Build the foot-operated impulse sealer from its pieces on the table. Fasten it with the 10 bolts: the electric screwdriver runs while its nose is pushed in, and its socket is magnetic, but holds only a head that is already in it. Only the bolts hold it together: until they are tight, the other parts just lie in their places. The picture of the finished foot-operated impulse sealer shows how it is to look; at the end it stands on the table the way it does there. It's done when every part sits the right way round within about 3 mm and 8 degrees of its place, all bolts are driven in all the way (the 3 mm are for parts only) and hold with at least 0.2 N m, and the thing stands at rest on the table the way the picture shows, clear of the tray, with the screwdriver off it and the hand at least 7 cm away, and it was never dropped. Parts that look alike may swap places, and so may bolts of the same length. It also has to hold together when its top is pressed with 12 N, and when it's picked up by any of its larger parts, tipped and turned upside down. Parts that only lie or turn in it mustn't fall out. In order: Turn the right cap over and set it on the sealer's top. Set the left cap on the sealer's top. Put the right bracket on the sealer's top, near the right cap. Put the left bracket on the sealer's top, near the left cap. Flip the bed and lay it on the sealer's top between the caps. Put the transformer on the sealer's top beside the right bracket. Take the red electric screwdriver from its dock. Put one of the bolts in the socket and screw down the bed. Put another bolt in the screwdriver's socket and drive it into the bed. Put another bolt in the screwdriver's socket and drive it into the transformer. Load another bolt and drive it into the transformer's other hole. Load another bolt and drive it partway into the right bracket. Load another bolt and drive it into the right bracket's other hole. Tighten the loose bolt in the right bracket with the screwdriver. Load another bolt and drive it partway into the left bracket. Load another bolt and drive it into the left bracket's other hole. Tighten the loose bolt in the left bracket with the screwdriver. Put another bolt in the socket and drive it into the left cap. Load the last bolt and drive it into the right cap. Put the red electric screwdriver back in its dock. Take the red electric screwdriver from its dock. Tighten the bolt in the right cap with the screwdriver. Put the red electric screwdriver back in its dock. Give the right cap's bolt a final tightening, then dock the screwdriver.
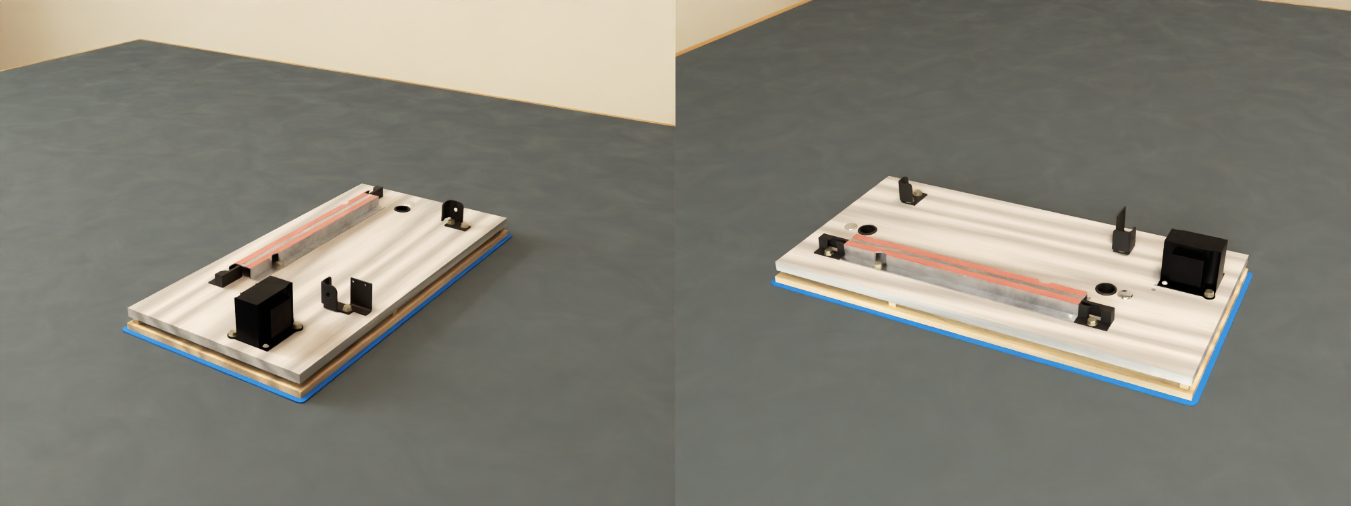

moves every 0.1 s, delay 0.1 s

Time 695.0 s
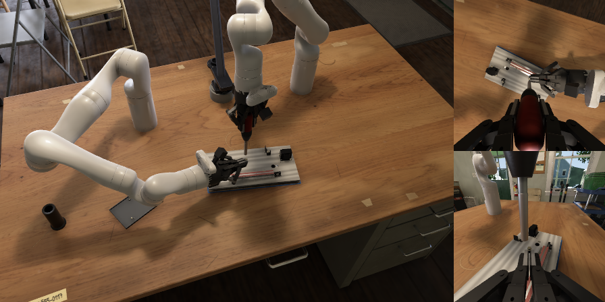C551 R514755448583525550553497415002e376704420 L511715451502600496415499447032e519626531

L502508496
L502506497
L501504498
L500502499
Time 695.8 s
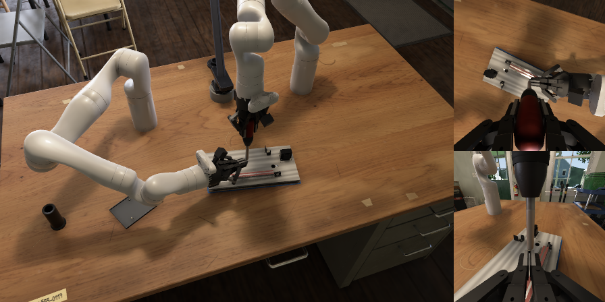C551 R514755448583525550553497415002e376704420 L512719450502600496415499447032e518627529

L498499502
L498500501
L498501499
L500501498
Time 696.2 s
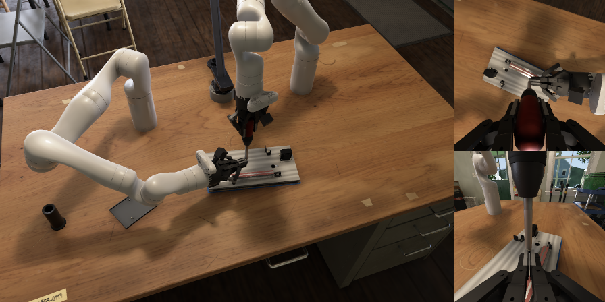C551 R514755448583525550553497415002e376704420 L512719450502600496415499447032e518627529

hold
L502500500
L502500501
L501500501500497500500
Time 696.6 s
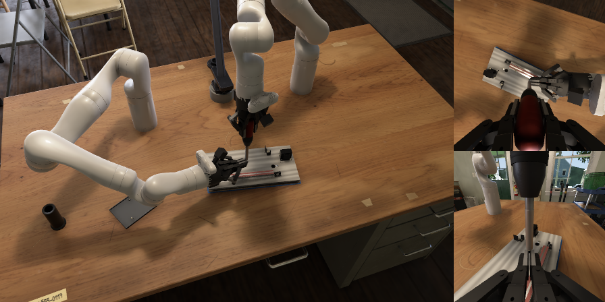C551 R514755448583525550553497415002e376704420 L512720450501600496415499447032e518627529

R499499500 L500500501500492500500
R499499500500500499500 L499500500500487499500
L500500500500483499500
L501501500500481499500e490508500
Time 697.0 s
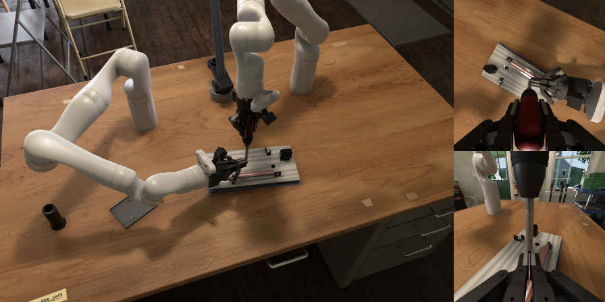C551 R513755448583524550552497415002e375704420 L512720450502600496424499435032e518628529

L501501500500481500500
L500501500500481499500
L499500500500481499500
L500500500500481499500
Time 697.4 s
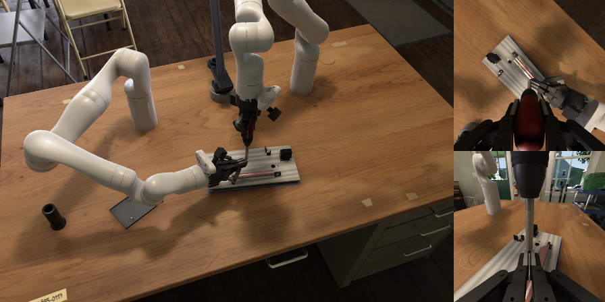C551 R514755448583524550552497415002e375704420 L512720449503600496446499416032e514630529

L500499500500481500500
L500499500500481500500
L500499500500481500500e491508499
L500499500500481499500
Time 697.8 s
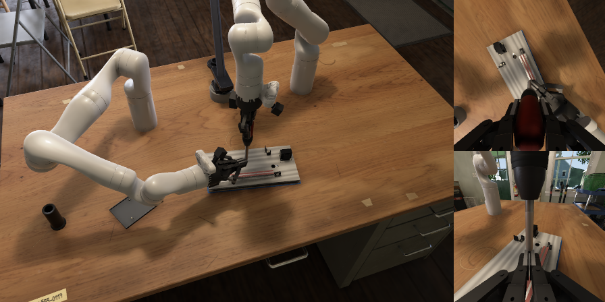C551 R513755448583524550553497415002e375704420 L512720448504600497472499404032e512632529

L500499500500482499500
L500499500500482499500
L501500500500481500500
L500500500500481500500
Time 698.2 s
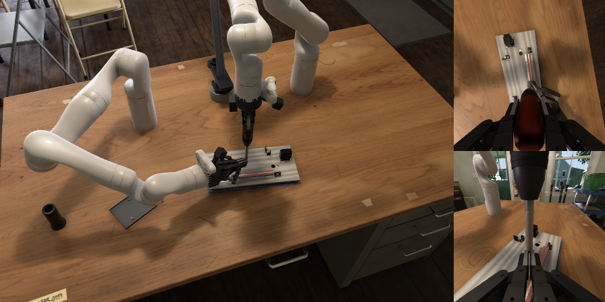C551 R514755448583524550553497415002e375704420 L513720448505600498499498400032e509635528

L500499500500481500500
L500499500500481499500
L500499499500481499500
L501500499
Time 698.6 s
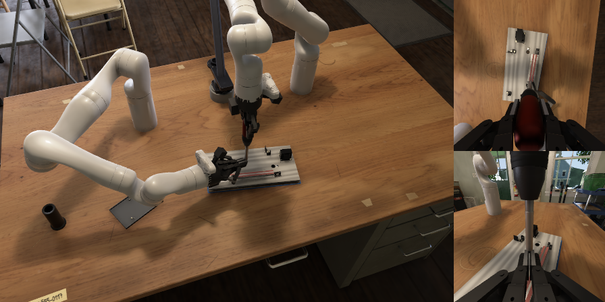C551 R514755448583524550552497415002e375704420 L513720447505600500528498404032e507638528

L501500499500501500500
L501500499500505500500
hold
L500499500499501499500
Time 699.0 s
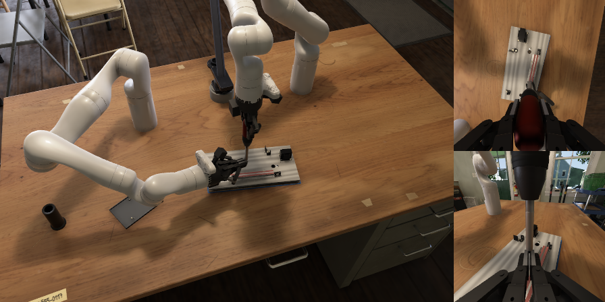C551 R514755447583524550552497415002e375704420 L514720447505600501530499405032e507638527

hold
hold
hold
hold
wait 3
